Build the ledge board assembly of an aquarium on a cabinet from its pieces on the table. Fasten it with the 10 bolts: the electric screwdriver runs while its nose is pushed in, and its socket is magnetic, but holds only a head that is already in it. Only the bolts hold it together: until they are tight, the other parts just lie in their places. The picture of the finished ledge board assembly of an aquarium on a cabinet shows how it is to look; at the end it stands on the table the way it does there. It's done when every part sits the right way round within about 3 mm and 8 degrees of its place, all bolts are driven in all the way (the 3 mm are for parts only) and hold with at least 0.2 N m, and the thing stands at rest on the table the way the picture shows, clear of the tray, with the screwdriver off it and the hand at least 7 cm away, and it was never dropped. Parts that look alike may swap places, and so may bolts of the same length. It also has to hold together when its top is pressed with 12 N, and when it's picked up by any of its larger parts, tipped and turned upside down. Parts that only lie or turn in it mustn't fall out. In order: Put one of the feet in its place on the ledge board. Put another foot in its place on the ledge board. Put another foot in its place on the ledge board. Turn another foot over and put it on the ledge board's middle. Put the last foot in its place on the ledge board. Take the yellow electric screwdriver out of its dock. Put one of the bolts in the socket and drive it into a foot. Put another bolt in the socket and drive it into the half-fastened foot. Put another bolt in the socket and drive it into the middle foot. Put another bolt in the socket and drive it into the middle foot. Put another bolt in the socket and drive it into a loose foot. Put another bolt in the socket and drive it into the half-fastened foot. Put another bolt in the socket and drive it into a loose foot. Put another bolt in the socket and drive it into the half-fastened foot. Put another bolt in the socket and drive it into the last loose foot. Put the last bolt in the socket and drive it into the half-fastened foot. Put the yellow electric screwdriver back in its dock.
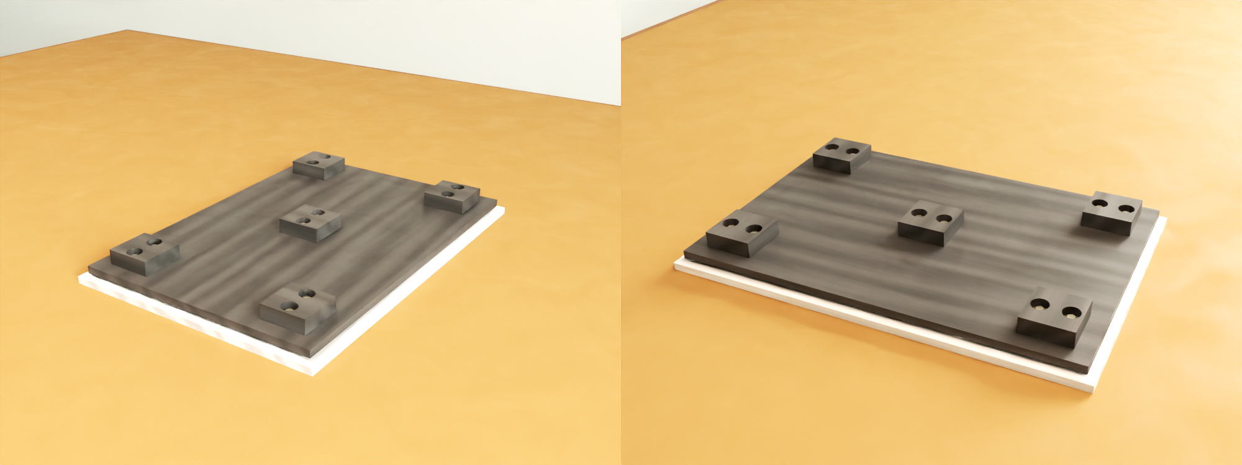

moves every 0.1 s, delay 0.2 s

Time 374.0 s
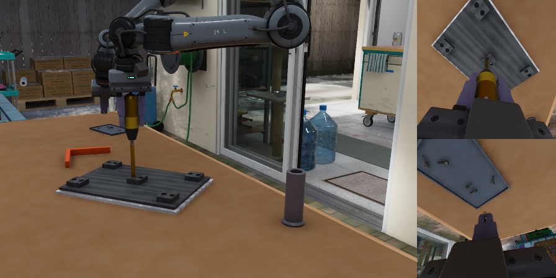C515 R400580660485593533404495473002e460468678 L452557506500600500596500528035e543498503

R521501451489505499500 L501505499
R519502450489505499500 L501505499
R518502448488505499500
R518503449488505499500 L501505500
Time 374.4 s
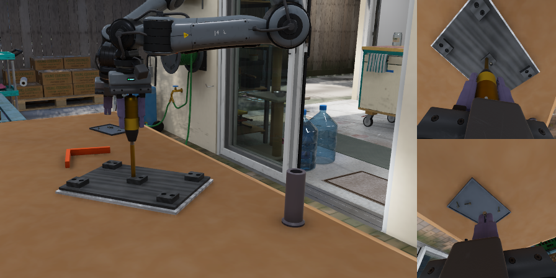C515 R408580641488597520402492480002e465472676 L452558506500600501596500528035e542498503

R518503451489504500500
R520501451489504500500
R521500451489505499500
R520498451489505499500
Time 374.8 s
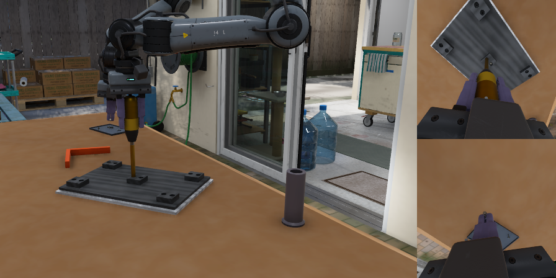C515 R417580616489599501401489490002e470478671 L452558506500600501596500528035e542498502

R520498450488504500500 L502505500
R520500450488504500500
R518500450489505500500e516513483 L501505500
R517498450489505500500 L501505500
